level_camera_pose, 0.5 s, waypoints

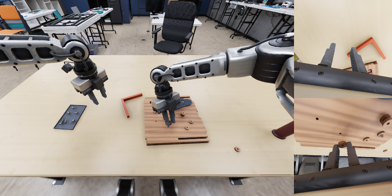R 101 404 237, 25 87 -43, 86 0 51, 19. L -203 331 308, 0 100 0, 50 0 86, 36. Base. Head 0 47. Camera 1233, 0 73 68, 100 0 0
R525601309525587457586500551019 L449583327500600500550500586036 B500500500 E500500

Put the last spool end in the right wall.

R525608309525587457586500551011
